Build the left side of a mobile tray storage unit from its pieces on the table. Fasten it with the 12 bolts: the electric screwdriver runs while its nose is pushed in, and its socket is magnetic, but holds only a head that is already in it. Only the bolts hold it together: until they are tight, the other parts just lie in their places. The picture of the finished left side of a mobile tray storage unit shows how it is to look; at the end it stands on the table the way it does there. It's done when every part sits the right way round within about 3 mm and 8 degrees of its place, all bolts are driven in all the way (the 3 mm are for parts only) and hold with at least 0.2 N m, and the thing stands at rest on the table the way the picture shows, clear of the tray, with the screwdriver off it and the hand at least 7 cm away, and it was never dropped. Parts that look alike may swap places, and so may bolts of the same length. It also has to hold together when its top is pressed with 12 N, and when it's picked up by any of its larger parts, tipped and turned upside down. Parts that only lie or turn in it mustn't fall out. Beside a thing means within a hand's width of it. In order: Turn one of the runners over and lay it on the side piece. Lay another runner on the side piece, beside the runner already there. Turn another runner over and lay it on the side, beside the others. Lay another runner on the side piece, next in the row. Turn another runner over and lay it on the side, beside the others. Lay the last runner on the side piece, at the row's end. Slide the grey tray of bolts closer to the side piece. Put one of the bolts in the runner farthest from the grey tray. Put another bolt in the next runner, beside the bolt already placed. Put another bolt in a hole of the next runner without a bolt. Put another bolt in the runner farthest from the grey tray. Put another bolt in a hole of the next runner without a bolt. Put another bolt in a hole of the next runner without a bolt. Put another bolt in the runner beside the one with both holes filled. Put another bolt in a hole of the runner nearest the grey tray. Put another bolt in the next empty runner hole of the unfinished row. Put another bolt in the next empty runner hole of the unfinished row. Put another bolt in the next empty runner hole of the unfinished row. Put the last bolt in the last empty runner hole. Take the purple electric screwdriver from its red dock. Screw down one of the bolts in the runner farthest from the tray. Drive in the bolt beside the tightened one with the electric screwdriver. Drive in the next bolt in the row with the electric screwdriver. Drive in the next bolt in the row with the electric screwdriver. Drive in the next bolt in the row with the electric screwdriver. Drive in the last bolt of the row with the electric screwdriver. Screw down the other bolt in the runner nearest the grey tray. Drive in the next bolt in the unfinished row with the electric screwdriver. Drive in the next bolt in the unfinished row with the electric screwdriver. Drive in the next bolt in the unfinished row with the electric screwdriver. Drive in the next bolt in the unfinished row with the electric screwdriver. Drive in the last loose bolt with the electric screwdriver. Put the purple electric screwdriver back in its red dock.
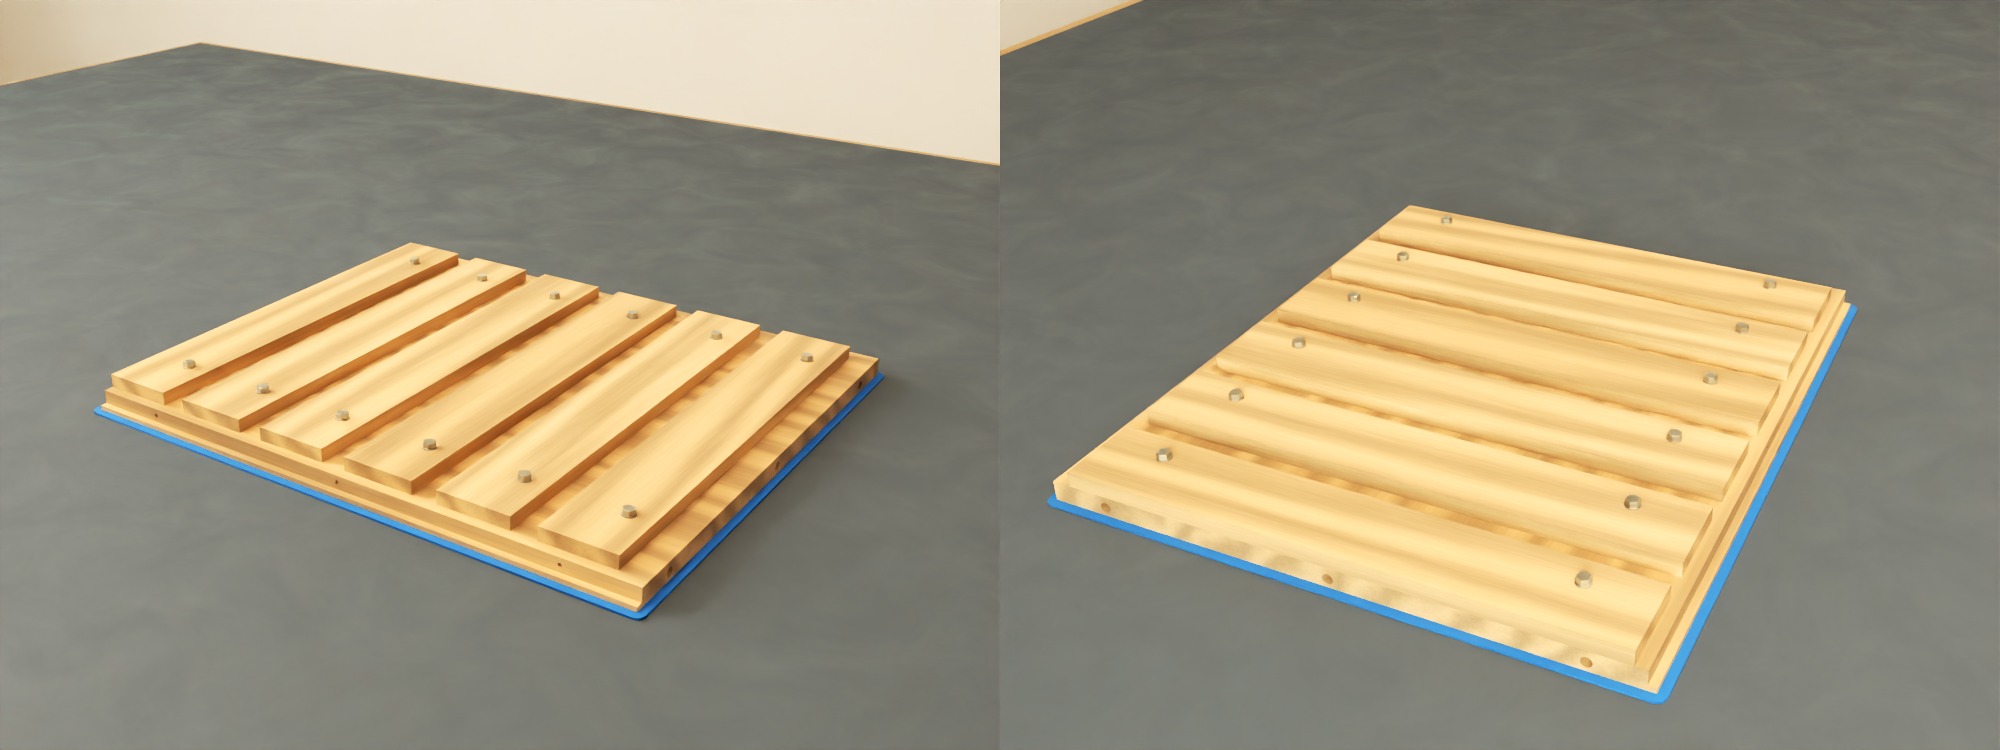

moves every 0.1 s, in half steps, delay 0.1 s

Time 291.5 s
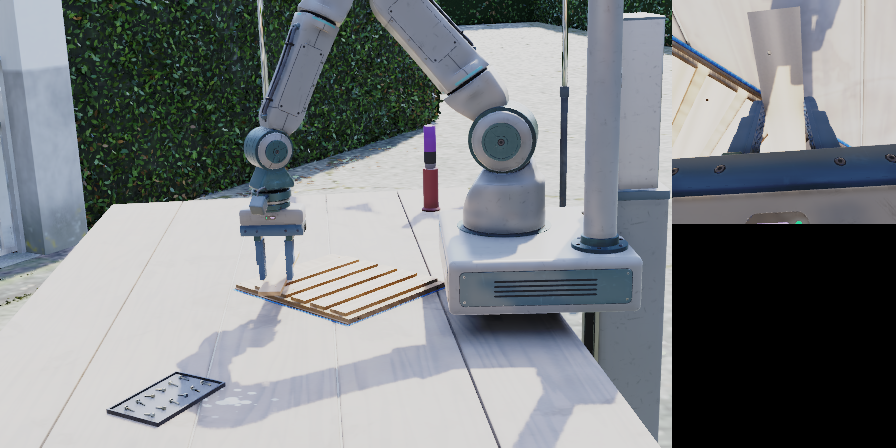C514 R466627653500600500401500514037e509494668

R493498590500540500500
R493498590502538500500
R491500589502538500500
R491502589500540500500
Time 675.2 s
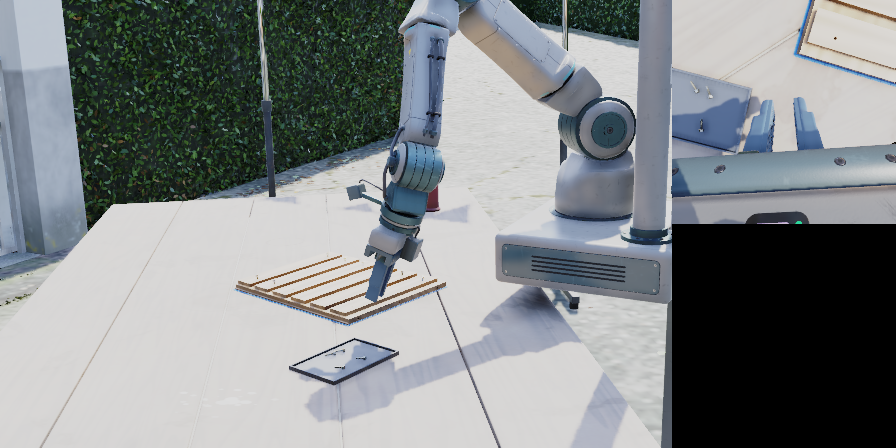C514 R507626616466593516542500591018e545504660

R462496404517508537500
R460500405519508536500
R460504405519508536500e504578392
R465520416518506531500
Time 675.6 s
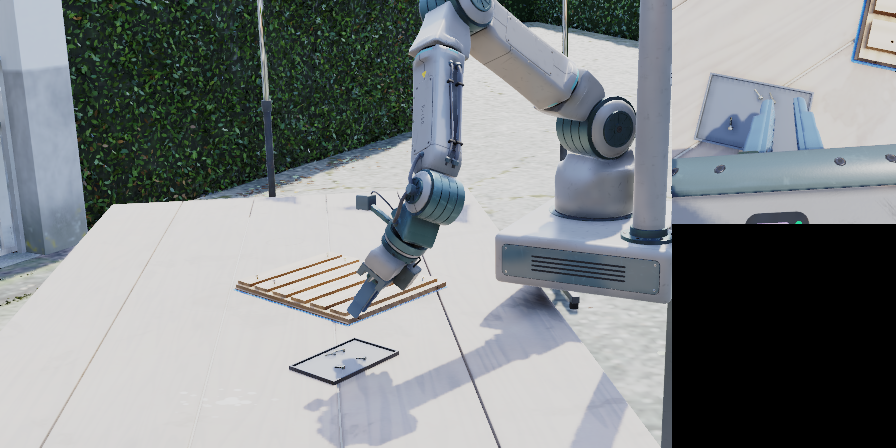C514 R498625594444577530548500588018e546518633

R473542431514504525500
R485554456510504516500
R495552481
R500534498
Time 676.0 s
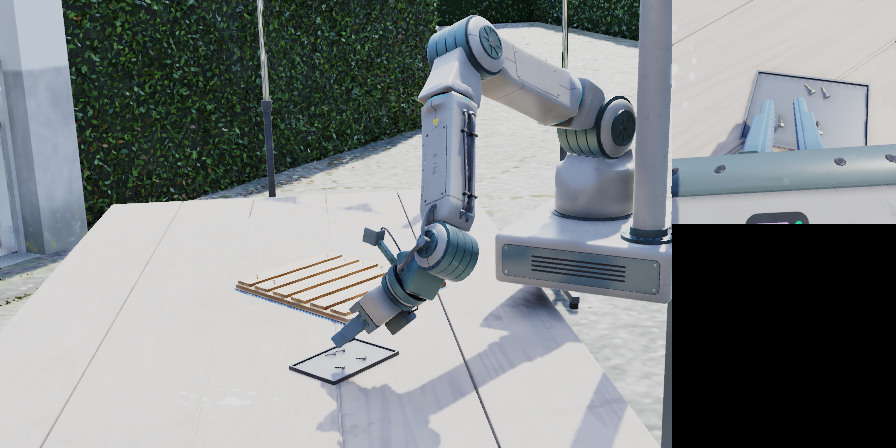C514 R494632581434565538550500587018e547531620

R499514504500500502500
hold
hold
hold
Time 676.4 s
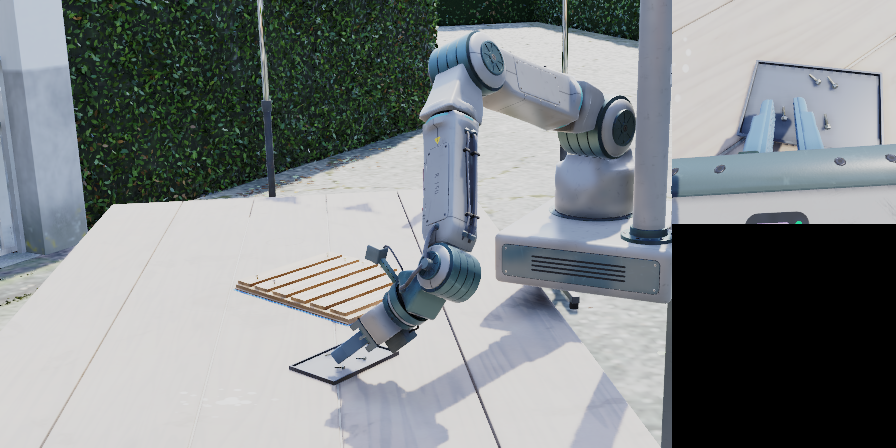C514 R493636581434564539551500586018e547535618

hold
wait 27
R500500500500500500496
R500502500
R500506498
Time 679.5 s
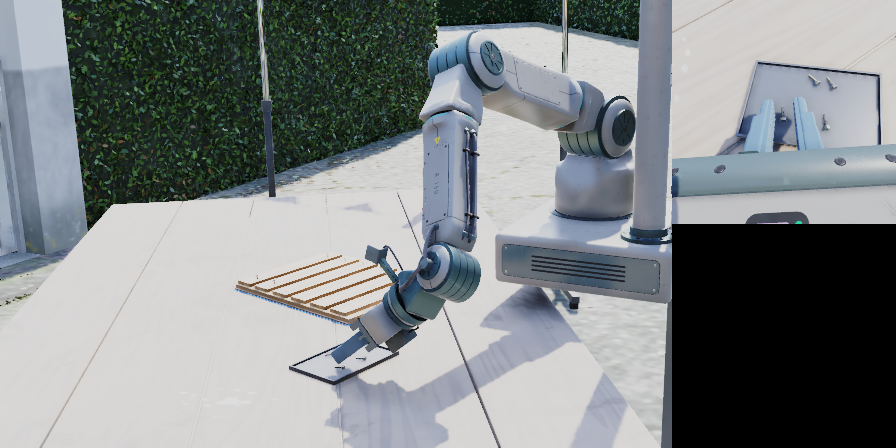C514 R493636581434564539551500586014e547535618

R497508497
R498510499500498500500
R498510500
R500510502
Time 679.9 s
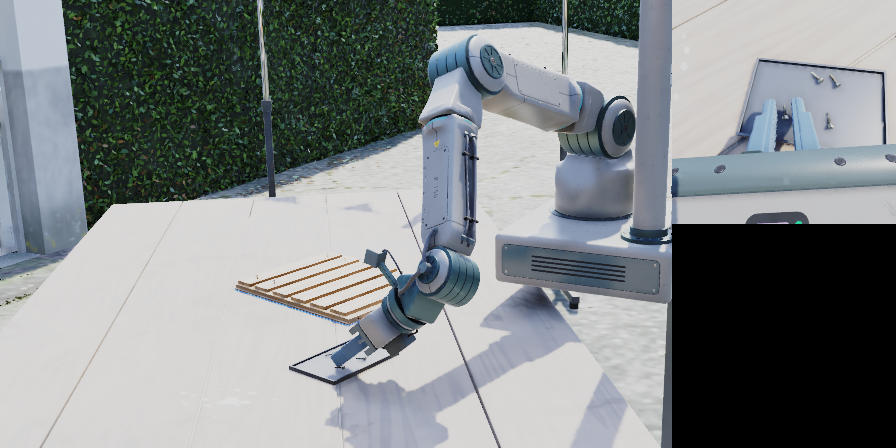C514 R493638581434564539550500586014e547536618

R502508500
R502508500
R502506500
R500506500
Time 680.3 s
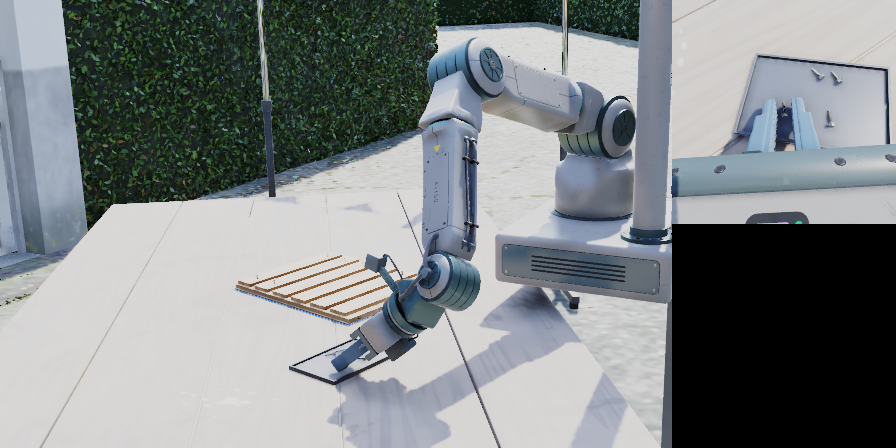C514 R493640581433564538550500587014e547537617

R500506500
R500500500
hold
hold
hold
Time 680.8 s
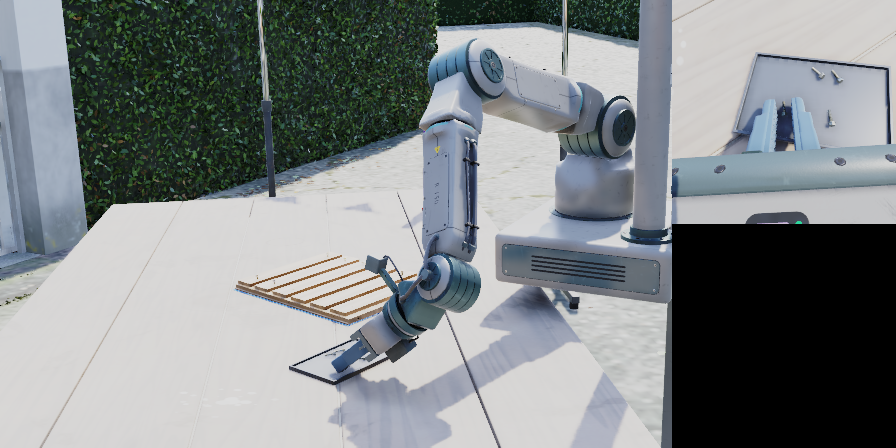C514 R493640581433564538550500587014e547538617

hold
hold
R500500500500500500486
hold
R500500500
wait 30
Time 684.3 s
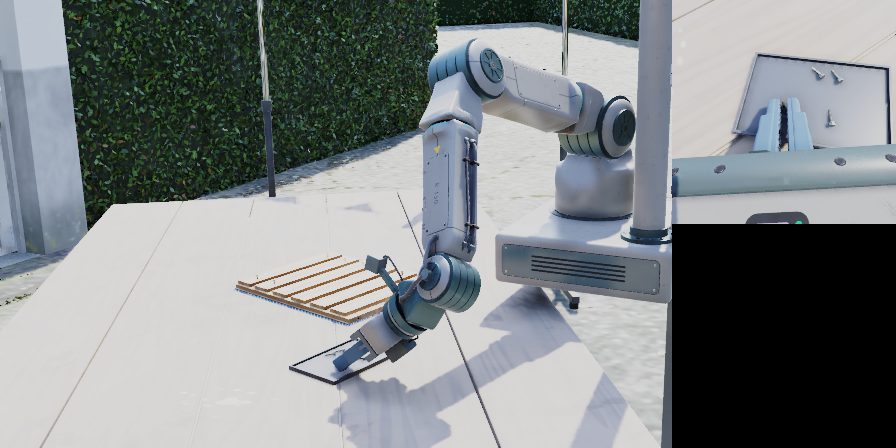C514 R493640581433564538550500587006e547538617

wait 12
R500496500
R500478500
R499456504500500498500
R495434520497498495500
R490430542493496489500
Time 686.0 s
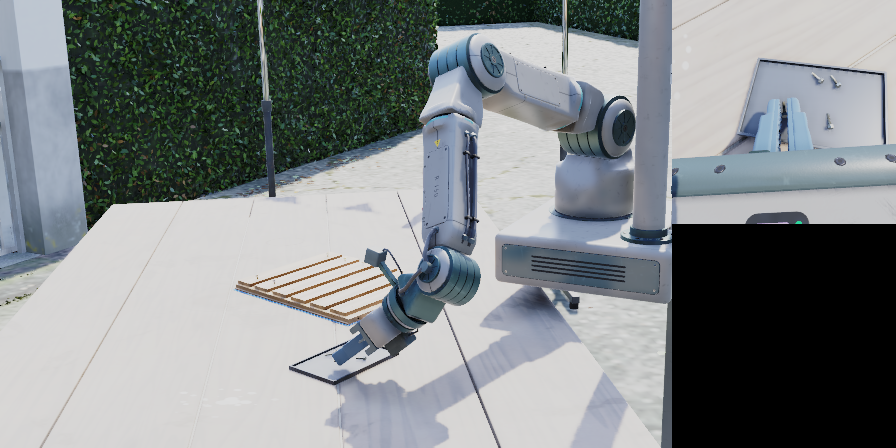C514 R493636581434564538550500587006e547534618

R482446570489494482500
R477470592488492476500
R472486604487490474500
R474492601487488472500
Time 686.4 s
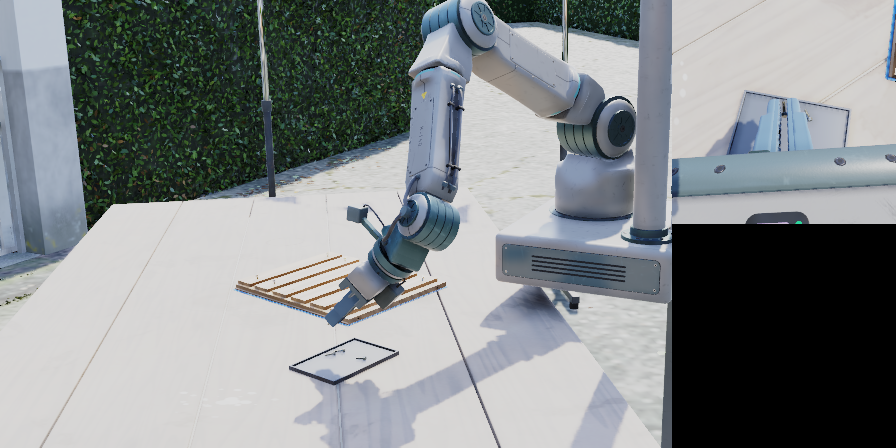C514 R490625593440573531546500589006e545519634

R477498600486488470500
R478502602486488470500e481470616
R476502603489488472500
R474500601489488472500
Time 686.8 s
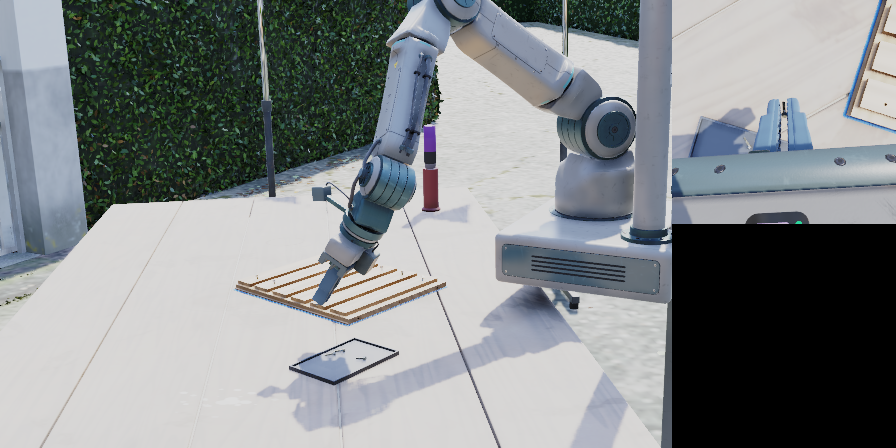C514 R485624613453586519539500592006e542510656

R473498599488488470500
R474500603488488470500
R475500605490488469500
R475498605491488471500
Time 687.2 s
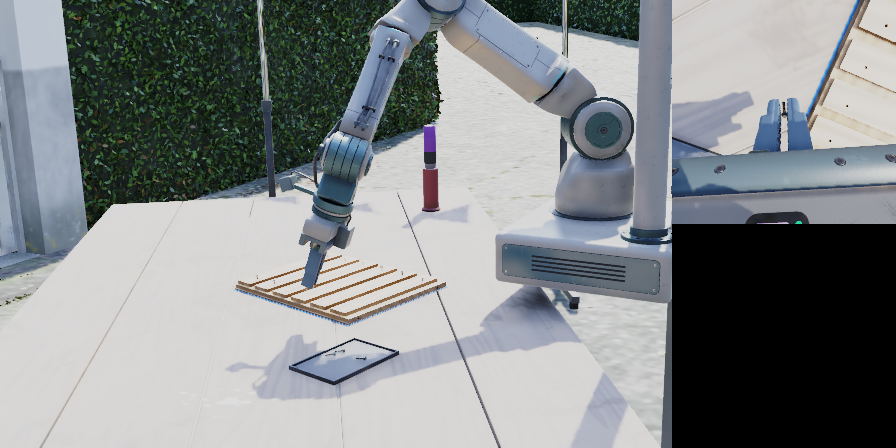C514 R479624636473596508530500595006e538510684

R476496605492488469500
R477496607493488471500
R479508598493488473500
R479522583494490477500
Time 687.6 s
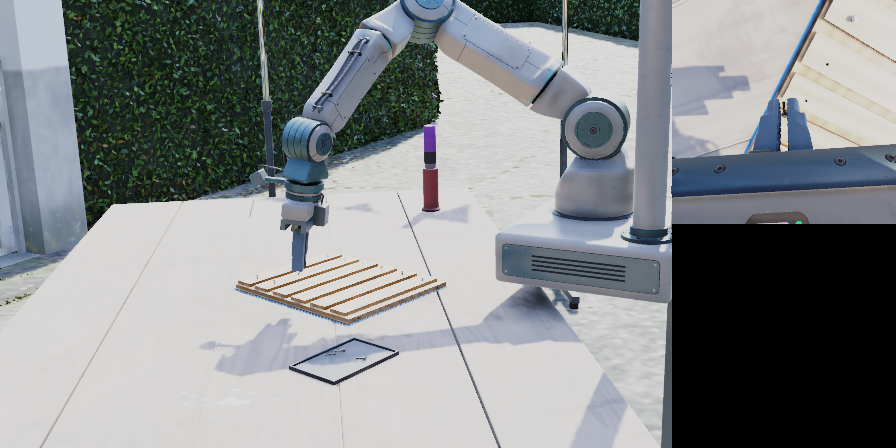C514 R475624655490599502523500597006e537516700

R486534553498492484500
R492534527500496492500
R498522509
hold
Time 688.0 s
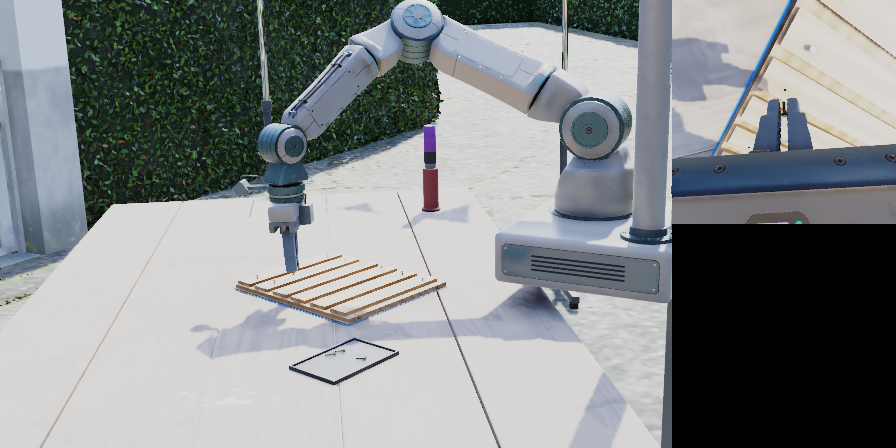C514 R472629667502600499518500598006e534525709

hold
hold
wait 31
R500502500
R498510500
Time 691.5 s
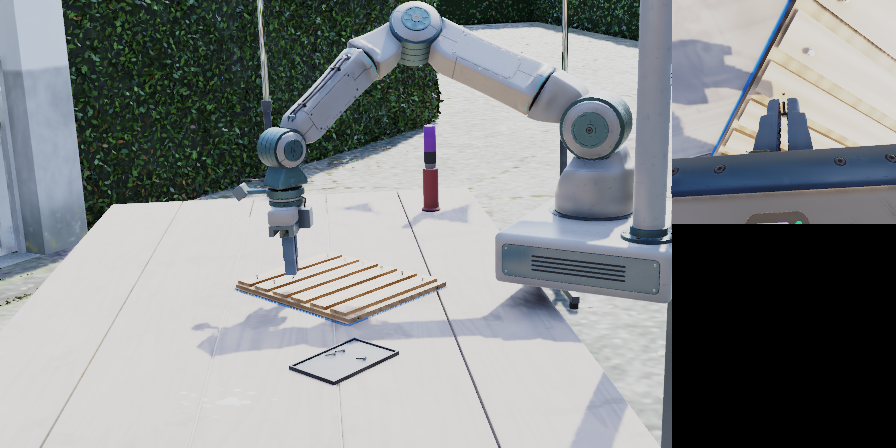C514 R472630667502600500518500598006e534526709

R498516500
R497520503
R499520502
R499516502
